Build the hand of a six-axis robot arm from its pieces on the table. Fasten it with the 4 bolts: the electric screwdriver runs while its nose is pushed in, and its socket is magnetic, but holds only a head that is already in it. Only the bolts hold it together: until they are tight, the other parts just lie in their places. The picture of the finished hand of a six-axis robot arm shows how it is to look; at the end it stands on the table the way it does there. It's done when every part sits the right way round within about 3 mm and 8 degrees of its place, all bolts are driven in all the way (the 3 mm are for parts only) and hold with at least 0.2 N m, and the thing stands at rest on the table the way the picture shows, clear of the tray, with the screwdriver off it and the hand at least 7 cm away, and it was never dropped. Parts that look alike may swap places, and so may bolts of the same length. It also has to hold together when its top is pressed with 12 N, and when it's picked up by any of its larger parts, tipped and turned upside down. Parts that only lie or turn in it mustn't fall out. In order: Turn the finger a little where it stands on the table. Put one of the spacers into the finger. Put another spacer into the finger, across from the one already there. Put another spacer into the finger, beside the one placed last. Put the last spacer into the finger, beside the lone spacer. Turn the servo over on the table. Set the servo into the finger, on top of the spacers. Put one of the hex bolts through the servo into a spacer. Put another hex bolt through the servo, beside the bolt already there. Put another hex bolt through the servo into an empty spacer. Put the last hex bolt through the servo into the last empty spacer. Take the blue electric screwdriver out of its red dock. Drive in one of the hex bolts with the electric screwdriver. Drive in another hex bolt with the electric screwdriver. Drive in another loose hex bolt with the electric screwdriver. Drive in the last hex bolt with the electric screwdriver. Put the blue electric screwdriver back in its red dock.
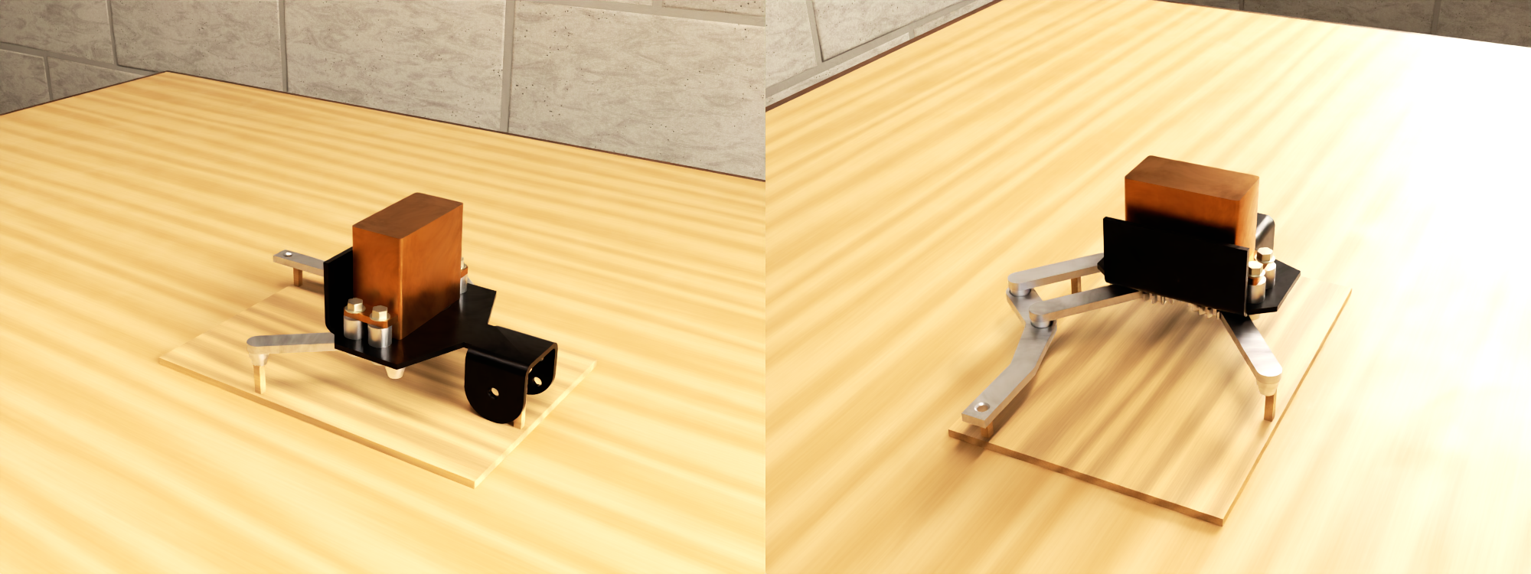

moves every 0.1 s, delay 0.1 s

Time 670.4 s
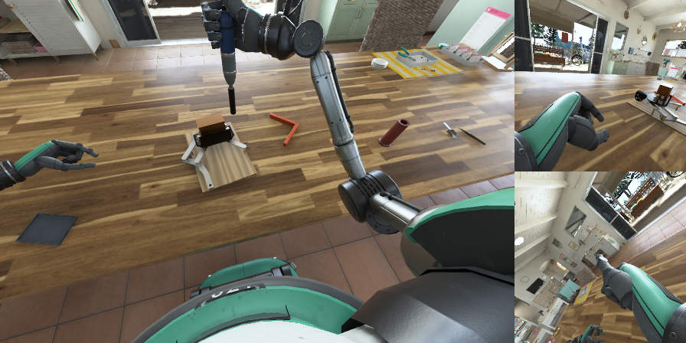C556 R468529353404504474474501597000t560598579i522541570m505541574r489538573l470552578e562583291 L379607331578560519503527404007t514469624i515437625m507456574r490460566l479461559e387570232 E486549

R446508492500490499500e478485515
R446509492500490499500l501499499e488477520
R450511493500490499500e492473522
R458514495500491499500e491477517
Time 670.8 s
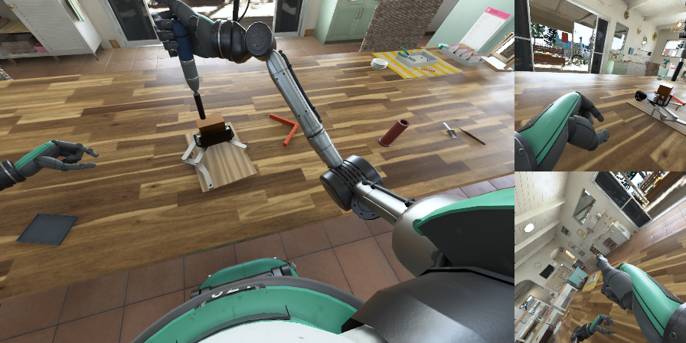C556 R446533349409504459460502591000t560598579i522541570m505540574r489537573l470552578e552577297 L379607331578559519503528404007t514469624i515437625m507456574r490460566l479461559e387570232 E486549

R477520499500495499500e497488509
R495525503500498499500l500499499
R507525506e507506495
R508519505500500500500
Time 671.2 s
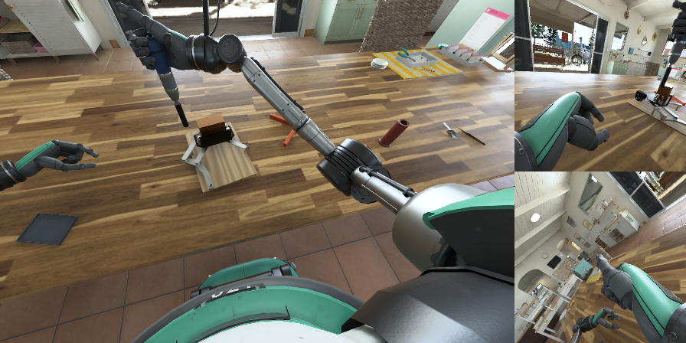C556 R435541347413504451451502587000t560598579i522540570m505540574r489537573l471551578e550572301 L379607331578559519503527404007t514469624i515437625m507456574r490460566l479461559e387570232 E486549

R505509502i500501496
R502504500r500500496
R501498500501500499500
Rm500501495
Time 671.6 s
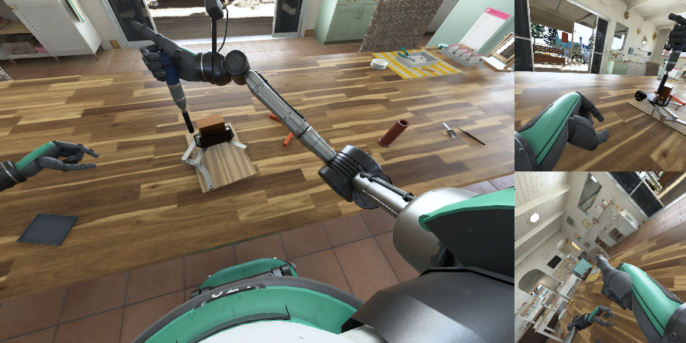C556 R437546349413504451451502587000t560598579i522540570m505540574r489537572l471551578e551574299 L379607331578559519503527404007t514469624i515437625m507456574r490460566l479461559e387570233 E486549

Rt502499500i500501496l500499499
Rt504498501
Rr500501496
hold
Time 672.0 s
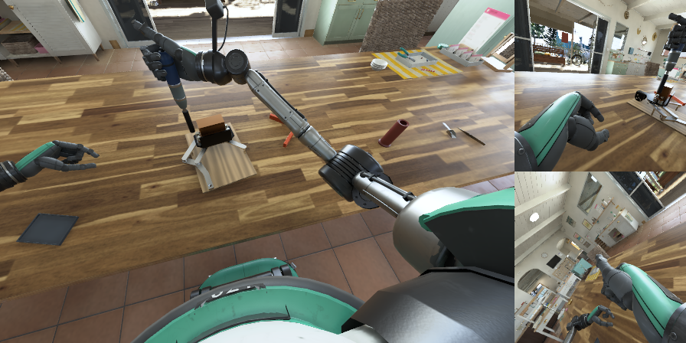C556 R437546349413504451451502587000t562597579i522540569m505540574r489536572l471550577e551574299 L379607331578559519503527404007t514469624i515437625m507456574r490460566l479461559e387570233 E486549

Ri500501496l500499499
hold
Rr500501496
Rm500501495
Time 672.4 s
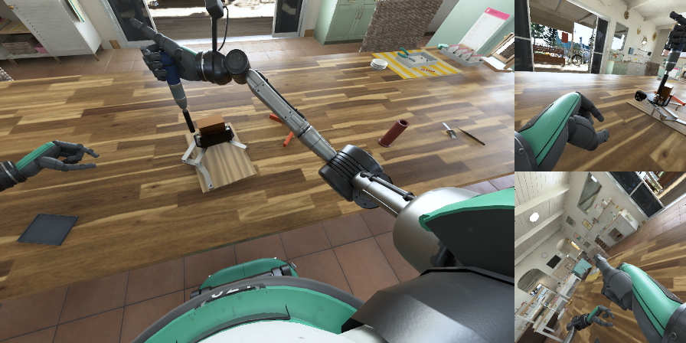C556 R437546349413504451451502587000t565596580i522539569m505539573r489536571l471549577e551574299 L379607331578559519503527404007t514469624i515437625m507456574r490460566l479461559e387570233 E486549

hold
hold
Rm500502495l500499499
hold
Rr500501496
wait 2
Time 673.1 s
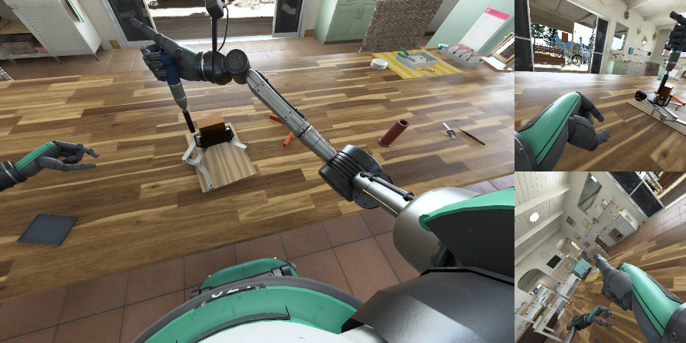C556 R437546349413504451451502587000t565596580i522539569m505539573r489536571l471549577e551574299 L379607331578559519503527404007t514469624i515437625m507456574r490460566l479461559e387570233 E486549

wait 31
R501500499501500500500
R504503499502500500500
R506505499502500501500
R507505500
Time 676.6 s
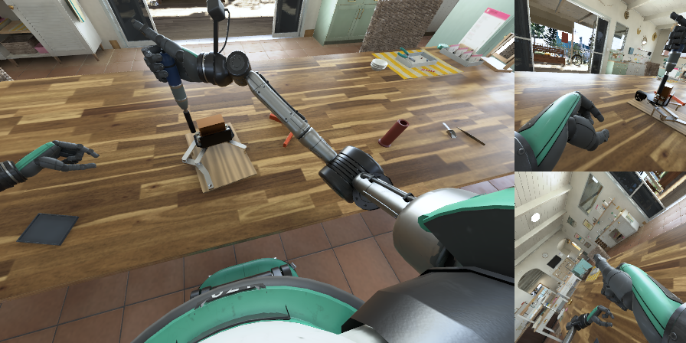C556 R438547349413504451451501587000t565596580i522539569m505539573r489535571l471549577e552575299 L379607331578559519503528404007t514469624i515437625m507456574r490460566l479461559e387570233 E486549

R505504500501500500500
Ri500501496
hold
hold
